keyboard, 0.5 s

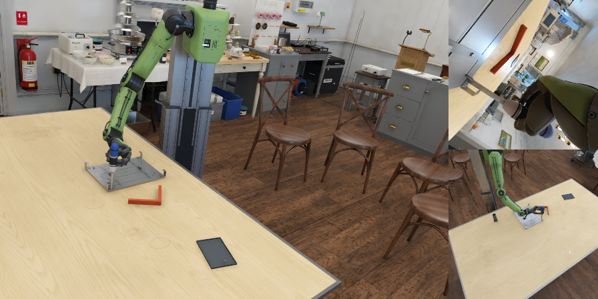R -338 760 1458, -21 -2 -98, 98 3 -21, 26, tips 15 27 124, 24 67 125, 6 67 124, -10 43 56. Base. Camera 1657, 6 40 91, 99 -15 0

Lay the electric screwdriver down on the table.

> r3 s1 x15 thumb 1 -5 3 index 0 1 1 middle -1 2 1
